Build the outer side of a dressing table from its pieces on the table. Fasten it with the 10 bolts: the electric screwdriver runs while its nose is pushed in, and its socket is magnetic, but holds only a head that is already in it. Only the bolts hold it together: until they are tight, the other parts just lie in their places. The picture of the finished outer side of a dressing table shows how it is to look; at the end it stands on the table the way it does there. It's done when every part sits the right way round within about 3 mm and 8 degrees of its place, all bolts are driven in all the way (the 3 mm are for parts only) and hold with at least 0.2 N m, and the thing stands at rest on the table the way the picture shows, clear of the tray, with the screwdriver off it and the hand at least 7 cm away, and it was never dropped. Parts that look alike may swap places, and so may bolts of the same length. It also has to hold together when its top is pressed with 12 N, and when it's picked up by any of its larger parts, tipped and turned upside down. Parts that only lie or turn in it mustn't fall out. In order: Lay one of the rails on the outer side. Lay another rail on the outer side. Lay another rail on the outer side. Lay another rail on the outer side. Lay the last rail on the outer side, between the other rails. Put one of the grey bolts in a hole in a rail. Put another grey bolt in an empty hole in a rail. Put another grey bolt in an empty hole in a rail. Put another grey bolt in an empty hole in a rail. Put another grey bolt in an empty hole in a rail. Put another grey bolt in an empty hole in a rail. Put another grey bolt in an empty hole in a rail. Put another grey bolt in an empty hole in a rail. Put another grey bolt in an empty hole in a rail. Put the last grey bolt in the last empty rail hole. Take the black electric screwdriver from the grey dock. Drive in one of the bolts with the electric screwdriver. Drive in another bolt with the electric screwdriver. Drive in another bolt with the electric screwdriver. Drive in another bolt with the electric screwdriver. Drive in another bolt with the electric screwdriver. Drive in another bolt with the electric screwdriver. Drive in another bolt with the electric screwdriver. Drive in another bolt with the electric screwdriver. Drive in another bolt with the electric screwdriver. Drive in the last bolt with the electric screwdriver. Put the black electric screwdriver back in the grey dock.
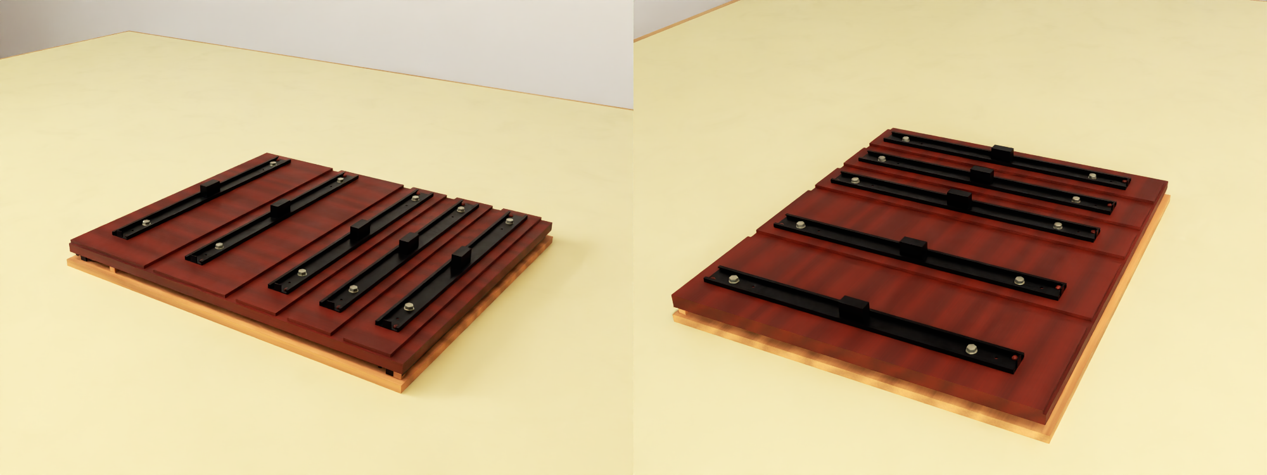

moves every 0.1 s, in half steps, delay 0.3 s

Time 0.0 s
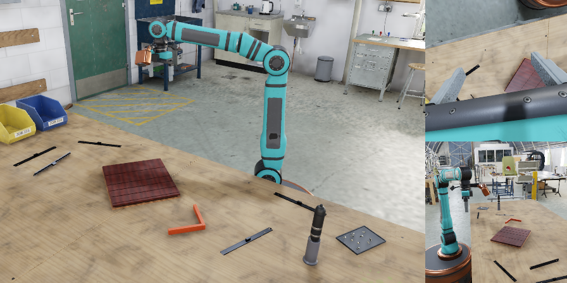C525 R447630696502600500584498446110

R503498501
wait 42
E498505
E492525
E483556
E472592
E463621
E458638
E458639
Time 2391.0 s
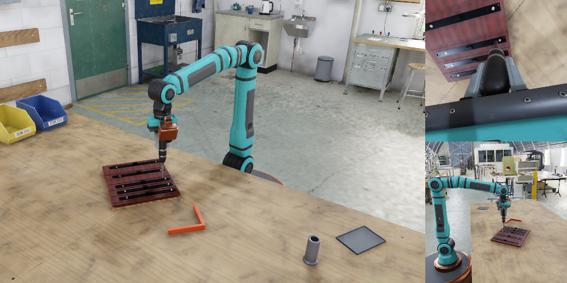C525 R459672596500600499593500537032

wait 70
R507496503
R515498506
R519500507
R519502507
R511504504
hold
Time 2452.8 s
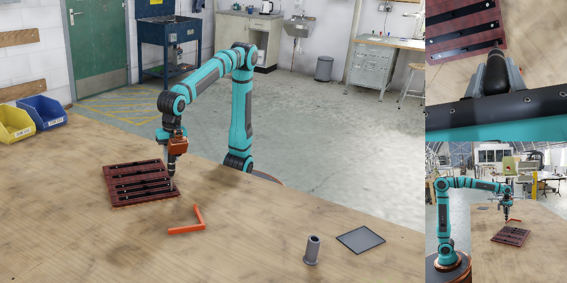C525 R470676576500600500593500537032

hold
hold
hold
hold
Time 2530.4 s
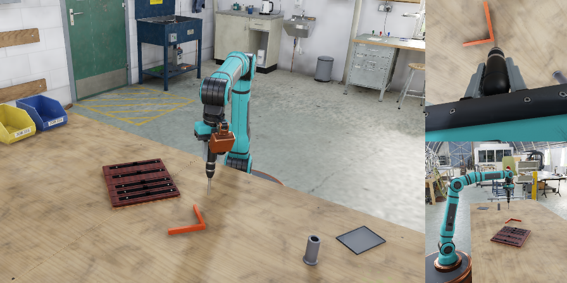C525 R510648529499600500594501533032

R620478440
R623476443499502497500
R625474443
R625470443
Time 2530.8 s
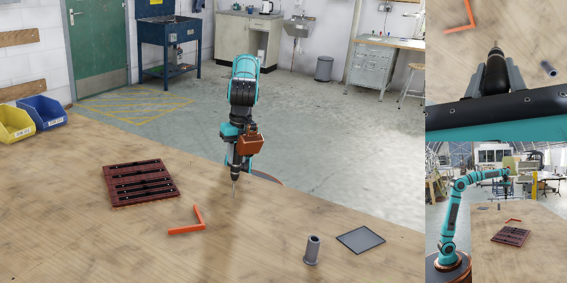C525 R530644518499600500595501532032

R623470442501502498500
R621470441
R622472443500504500500
R625476446
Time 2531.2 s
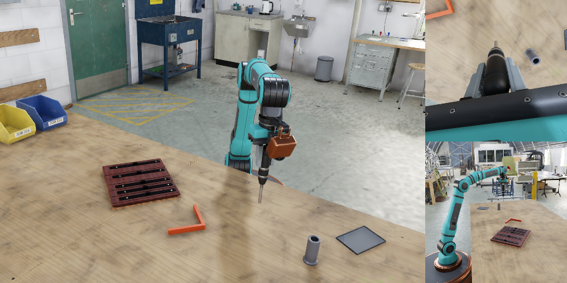C525 R551640508499600499595501531032

R625490450498502499500
R620510452
R603542459
R583574467501502498500
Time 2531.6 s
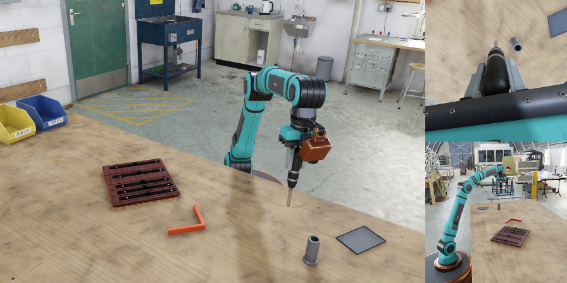C525 R572636498499600500596501530032

R553596477
R527604487
R507602496
R501596504
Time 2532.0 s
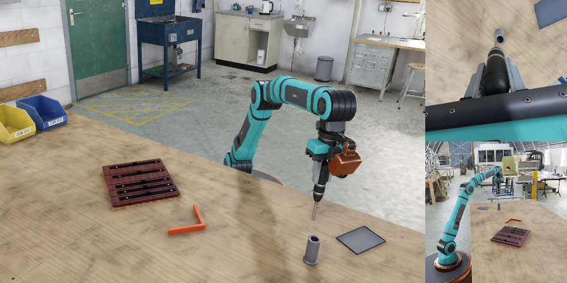C525 R589644490499600500596501529032

R500592506
R502588507
R500576506
R499560504
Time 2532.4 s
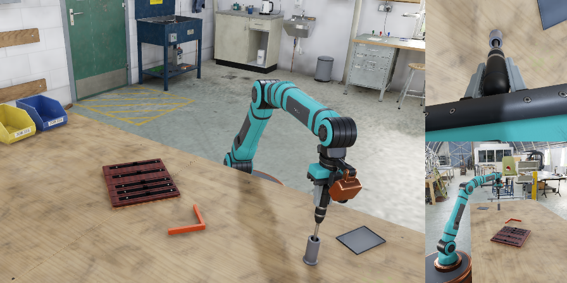C525 R591662489499600500596501529032

R498540501
R498524501
R498512501
hold
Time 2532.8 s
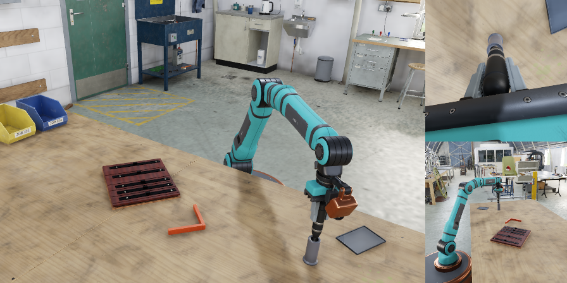C525 R592676489499600500596501529032

R500514500
hold
hold
hold
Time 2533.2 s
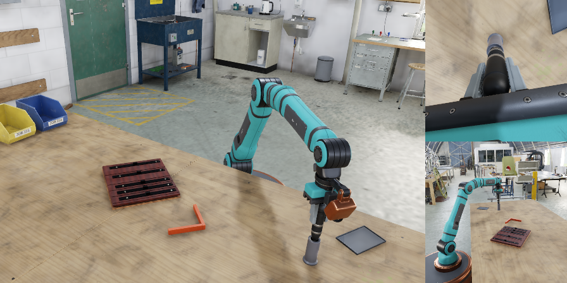C525 R591677489500600500596500529032

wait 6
R496508499
R494502498
R497500497
R499500498
R501500502
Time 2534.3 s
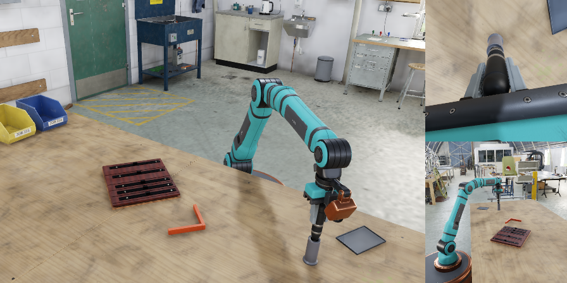C525 R591677489500600500596500529032

R504494507
R502494509
R500494508
R496496507
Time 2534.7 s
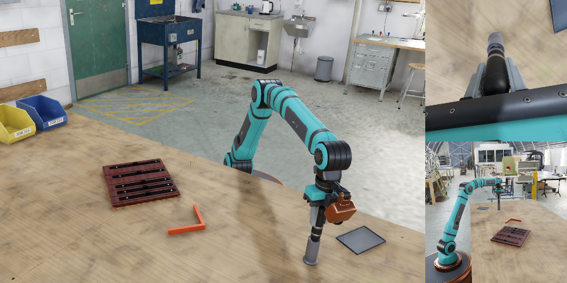C525 R591678488499600500596501529032

R494496507
R493498502
R494498500
R494498498
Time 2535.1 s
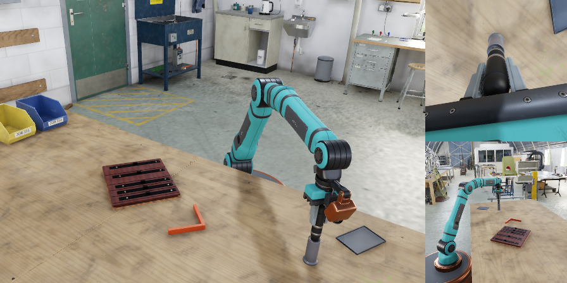C525 R591678489499600499596501529032

R497498497
R500498500
R501500502
R503500505
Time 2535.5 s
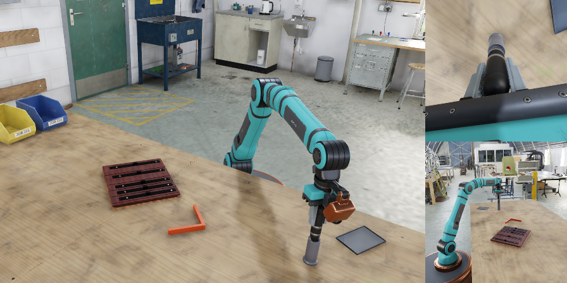C525 R591678489500600500596500529032

hold
hold
R499494504
hold
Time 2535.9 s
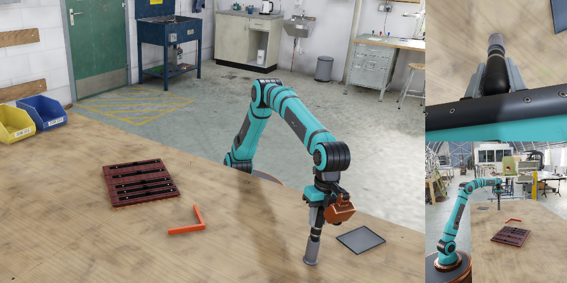C525 R591679489500600500596500529032

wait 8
R499496504500500500524
hold
hold
hold
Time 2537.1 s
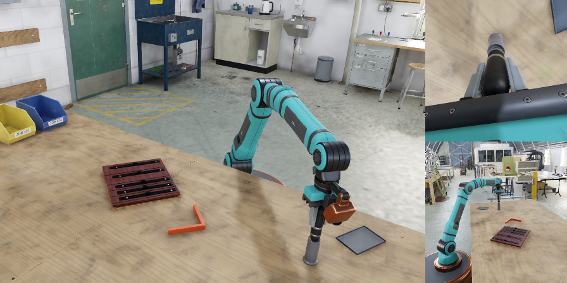C525 R591679489500600499596500529032

R499490502
R499470502
R501446502
R502420501
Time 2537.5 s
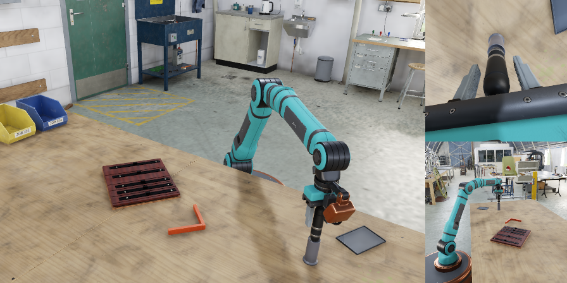C525 R591679489500600500596500529056

R504404501
R502394501
R501402502
R499422504
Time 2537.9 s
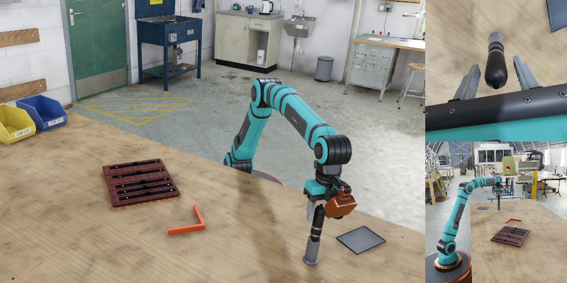C525 R591672489500600499596500529056

R499448504
hold
R499488502
hold
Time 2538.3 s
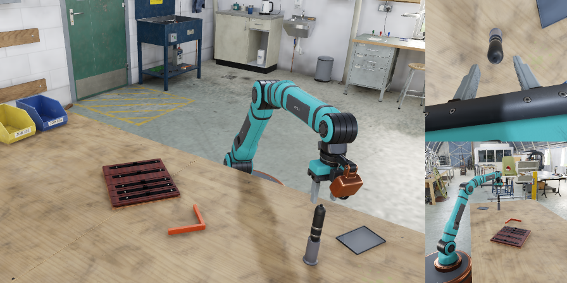C525 R591656489500600499596500529056

hold
R499496504
hold
hold
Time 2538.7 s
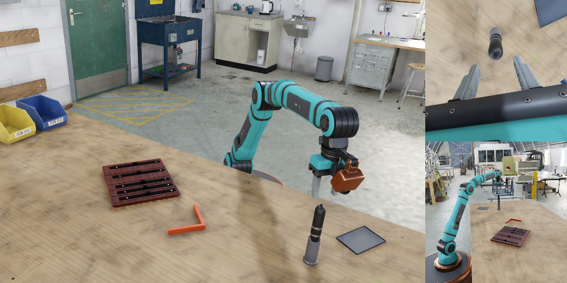C525 R591653488500600500596500529056

hold
hold
hold
hold
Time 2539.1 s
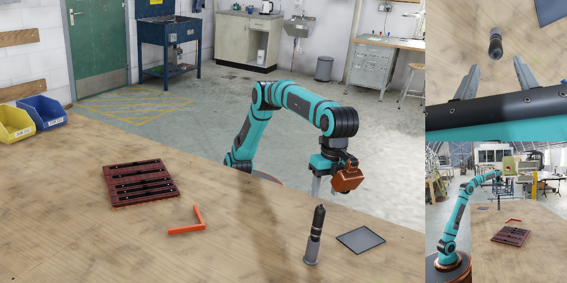C525 R591653489500600500596500529056

hold
hold
hold
hold
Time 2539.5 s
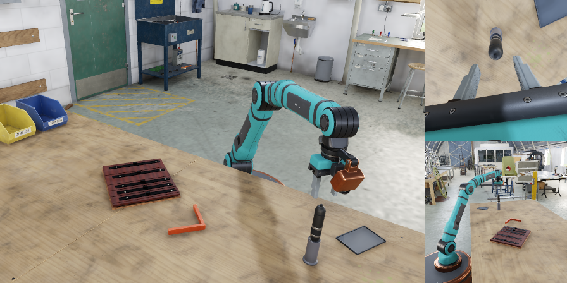C525 R591653489500600500596500529056

done
